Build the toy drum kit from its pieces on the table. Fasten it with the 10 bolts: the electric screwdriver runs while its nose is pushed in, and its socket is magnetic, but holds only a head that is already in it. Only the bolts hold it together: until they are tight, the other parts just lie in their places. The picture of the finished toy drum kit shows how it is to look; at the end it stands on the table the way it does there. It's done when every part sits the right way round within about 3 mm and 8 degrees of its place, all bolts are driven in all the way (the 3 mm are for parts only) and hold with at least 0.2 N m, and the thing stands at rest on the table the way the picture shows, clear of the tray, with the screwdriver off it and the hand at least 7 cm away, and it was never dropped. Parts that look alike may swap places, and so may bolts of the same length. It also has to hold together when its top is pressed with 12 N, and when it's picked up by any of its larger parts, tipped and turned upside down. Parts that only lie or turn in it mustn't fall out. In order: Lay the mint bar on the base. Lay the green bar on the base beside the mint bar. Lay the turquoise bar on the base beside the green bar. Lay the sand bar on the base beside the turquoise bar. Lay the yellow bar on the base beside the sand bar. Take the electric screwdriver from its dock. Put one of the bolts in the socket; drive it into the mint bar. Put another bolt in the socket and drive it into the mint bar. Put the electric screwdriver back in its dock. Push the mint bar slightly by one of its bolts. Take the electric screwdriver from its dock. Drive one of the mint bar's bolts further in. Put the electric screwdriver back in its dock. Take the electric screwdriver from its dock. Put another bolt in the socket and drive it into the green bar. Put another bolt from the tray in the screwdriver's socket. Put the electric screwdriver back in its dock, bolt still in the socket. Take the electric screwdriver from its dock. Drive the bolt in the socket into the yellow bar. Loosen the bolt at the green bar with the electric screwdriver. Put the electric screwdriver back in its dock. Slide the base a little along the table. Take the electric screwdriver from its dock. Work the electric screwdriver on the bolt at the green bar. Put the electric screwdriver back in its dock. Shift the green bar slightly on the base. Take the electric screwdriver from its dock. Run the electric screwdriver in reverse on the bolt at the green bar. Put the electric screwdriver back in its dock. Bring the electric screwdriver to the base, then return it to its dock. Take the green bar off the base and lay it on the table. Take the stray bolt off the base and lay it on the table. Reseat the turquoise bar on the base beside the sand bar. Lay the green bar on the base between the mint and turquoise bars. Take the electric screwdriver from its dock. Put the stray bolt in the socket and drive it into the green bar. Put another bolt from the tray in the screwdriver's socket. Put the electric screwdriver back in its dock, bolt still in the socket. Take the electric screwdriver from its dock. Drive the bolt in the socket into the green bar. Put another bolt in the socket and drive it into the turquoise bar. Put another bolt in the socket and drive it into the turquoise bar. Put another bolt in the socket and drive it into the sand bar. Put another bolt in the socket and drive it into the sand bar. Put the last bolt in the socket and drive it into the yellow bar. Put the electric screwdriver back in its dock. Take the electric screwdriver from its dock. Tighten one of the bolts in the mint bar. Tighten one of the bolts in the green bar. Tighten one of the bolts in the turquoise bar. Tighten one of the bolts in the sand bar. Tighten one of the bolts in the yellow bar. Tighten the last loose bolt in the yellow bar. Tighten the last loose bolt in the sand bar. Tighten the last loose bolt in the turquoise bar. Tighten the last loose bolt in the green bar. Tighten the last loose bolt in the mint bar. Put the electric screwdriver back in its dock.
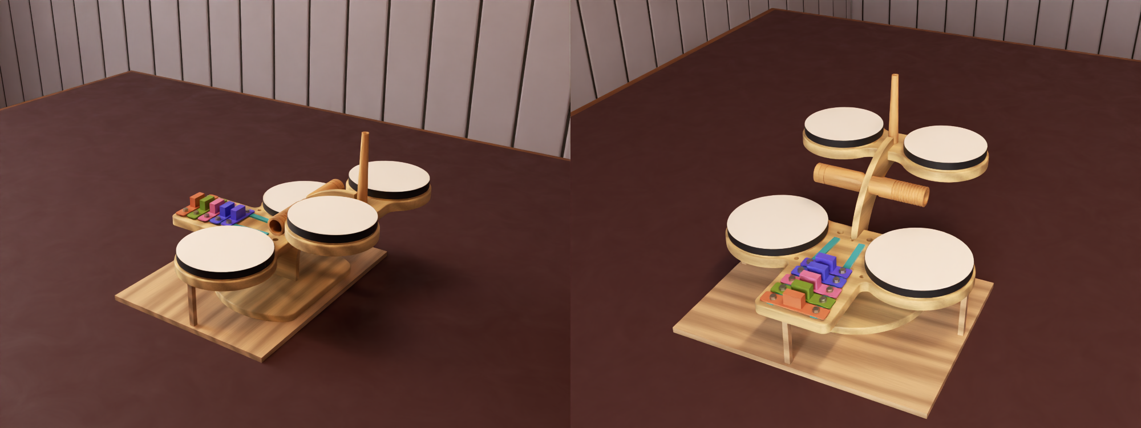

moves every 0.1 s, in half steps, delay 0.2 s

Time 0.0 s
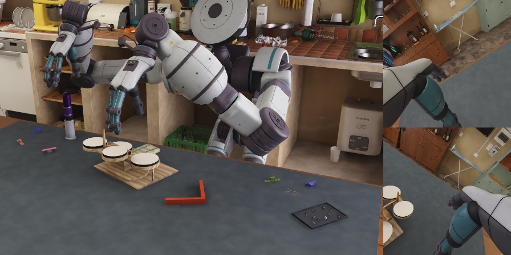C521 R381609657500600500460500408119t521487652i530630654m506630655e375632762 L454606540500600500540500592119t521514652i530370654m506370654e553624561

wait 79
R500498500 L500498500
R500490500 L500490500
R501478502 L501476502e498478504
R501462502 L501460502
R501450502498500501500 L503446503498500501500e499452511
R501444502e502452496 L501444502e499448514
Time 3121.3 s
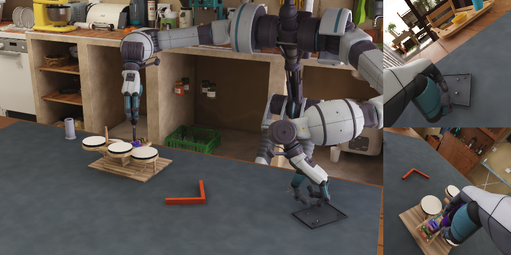C521 R443648665500600501490501401025t522536653i533581655m509582654e447602804 L594689563500600496413502550000t524455633i527428636m508446593e678612602

R500498504
R499498503
R498498501
R497500499t502525492
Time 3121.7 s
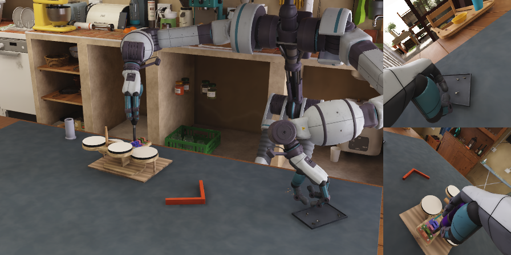C521 R443648666500600501490501401025t522536653i534581655m509582654e448601805 L594689563500600496413502550000t524455633i527428636m508446593e678612602

hold
hold
hold
hold
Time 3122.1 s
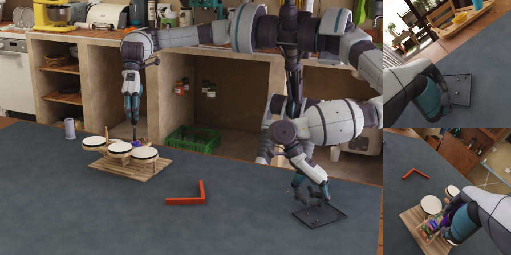C521 R442648665500600501490501401025t522536653i534581655m509582654e448601804 L594689563500600496413502550000t524455633i527428636m508446593e678612602

hold
hold
hold
hold
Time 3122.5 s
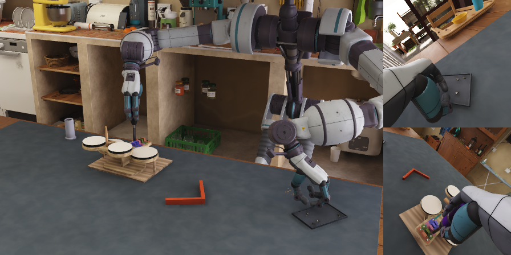C521 R442648665500600501490501401025t522536653i534581655m509582654e448601804 L594689563500600496413502550000t524455633i527428636m508446593e678612602

hold
hold
Rt501525492
hold
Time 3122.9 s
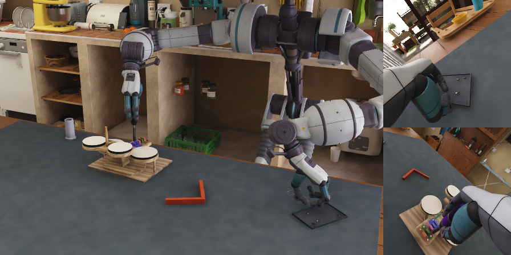C521 R442648665500600501490501401025t522536653i534581655m509582654e448601804 L594689563500600496413502550000t524455633i527428636m508446593e678612602

hold
Ri498490497
hold
hold
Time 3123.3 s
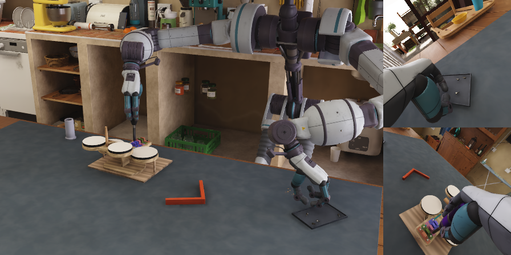C521 R442648665500600501490501401025t522536653i533581655m509582654e448601804 L594689563500600496413502550000t524455633i527428636m508446593e678612602

hold
hold
Rt501526492
hold
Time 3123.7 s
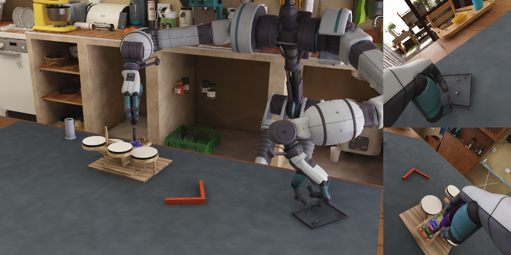C521 R442648665500600501490501401025t522536653i533581654m509582654e448601804 L594689563500600496413502550000t524455633i527428636m508446593e678612602

hold
hold
Rt501525492
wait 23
Rt500525492
hold
hold
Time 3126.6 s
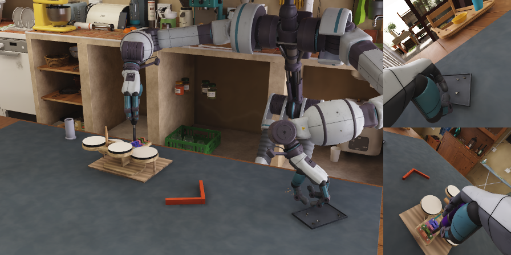C521 R442648665500600501490501401025t522536653i533581654m509582654e448601804 L594689563500600496413502550000t524455633i527428636m508446593e678612602

hold
hold
hold
hold
hold
hold
hold
Rt501525492
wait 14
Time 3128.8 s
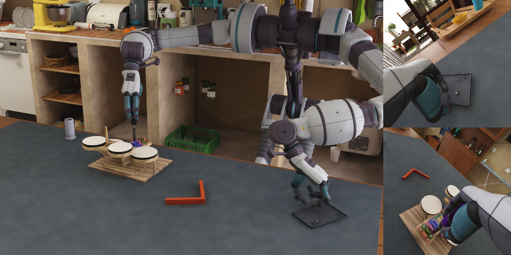C521 R442648665500600501490501401025t521536653i533581654m509582654e448601804 L594689563500600496413502550000t524455633i527428636m508446593e678612602

hold
hold
hold
Rt502525492
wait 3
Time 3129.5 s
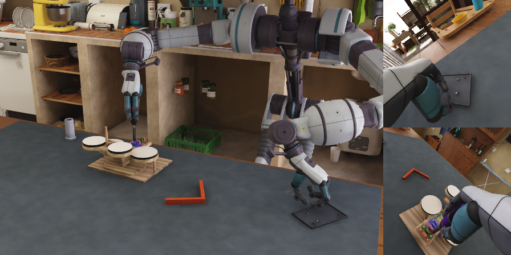C521 R442648665500600501490501401025t522536653i533581654m509582654e448601804 L594689563500600496413502550000t524455633i527428636m508446593e678612602

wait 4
R500504500
R500508500
R500510500
R500512500
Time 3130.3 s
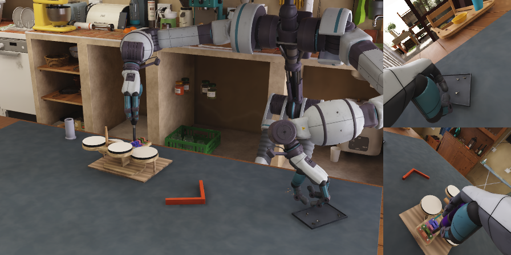C521 R443648665500600501490501401025t522536653i533581654m509582654e448601804 L594689563500600496413502550000t524455633i527428636m508446593e678612602

hold
hold
R498508501t501526491
hold
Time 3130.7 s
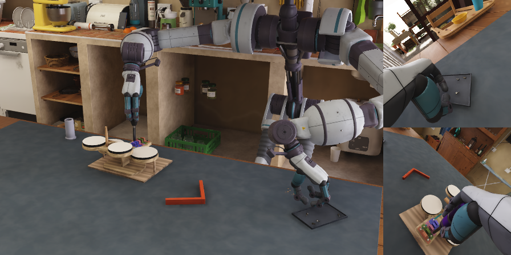C521 R443649665500600501490501401025t522536653i533581654m509582654e448602804 L594689563500600496413502550000t524455633i527428636m508446593e678612602

hold
Rm499484493
Rt502527491
hold
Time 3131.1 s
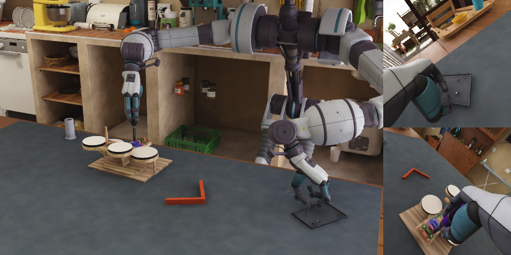C521 R443649665500600501490501400025t522536653i533581654m509582654e448602804 L594689563500600496413502550000t524455633i527428636m508446593e678612602

R500504500i498489497
R500500500
R500498500
R500498500
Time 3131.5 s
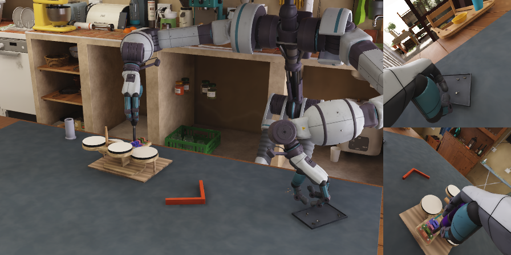C521 R443649665500600501490501401025t522536653i533581654m509582654e448601804 L594689563500600496413502550000t524455633i527428636m508446593e678612602

R500498500
R500496500
R500494500
R500492500
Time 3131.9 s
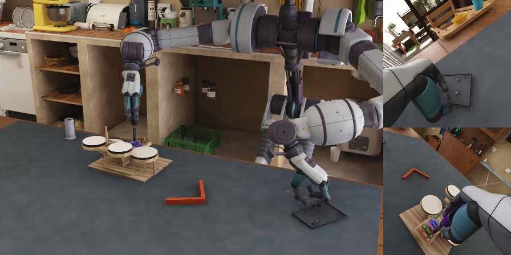C521 R443648665500600501490501401025t522536653i533581654m509582654e448601804 L594689563500600496413502550000t524455633i527428636m508446593e678612602

hold
R500490500t501527491
Ri499490497
hold
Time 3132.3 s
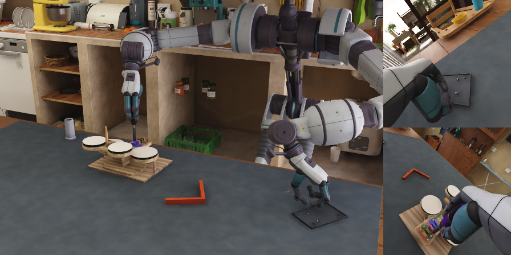C521 R442648665500600501490501401025t522536653i533581654m509582654e447601804 L594689563500600496413502550000t524455633i527428636m508446593e678612602

hold
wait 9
R500494500
R500488500
R500476500i498490497
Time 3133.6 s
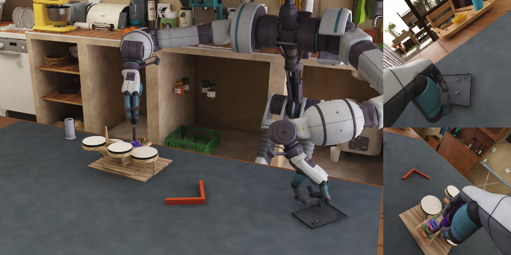C521 R442647665500600501490501401025t522536653i534580654m509582654e447601804 L594689563500600496413502550000t524455633i527428636m508446593e678612602

R500472500m500485494
R500476500
R500484500
Rm499485494
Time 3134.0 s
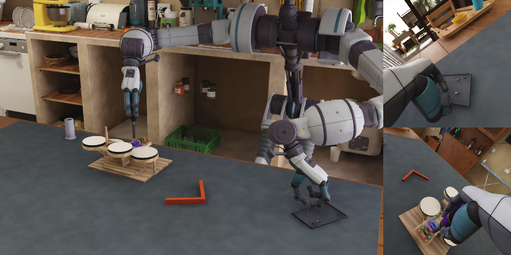C521 R442643665500600501490501401025t522536653i534580654m509582654e447599804 L594689563500600496413502550000t524455633i527428636m508446593e678612602

Rt501526491
hold
hold
hold
